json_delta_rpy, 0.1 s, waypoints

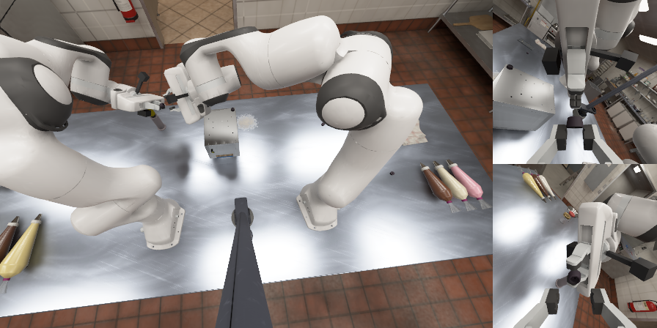R 419 231 333, 0 94 -34, 70 24 67, 36. L 419 279 314, -38 -92 -8, -70 24 67, 18. Camera -102 -6 889, 39 -4 -92, -11 -99 0

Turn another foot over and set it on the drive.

{"right": {"position": {"x": 0.2, "y": -0.5, "z": 0.1}}, "left": {"position": {"x": 0.8, "y": -2.7, "z": 0.1}, "rotation": {"roll": -0.1, "pitch": -0.6, "yaw": -0.1}, "grip": 0.15}}
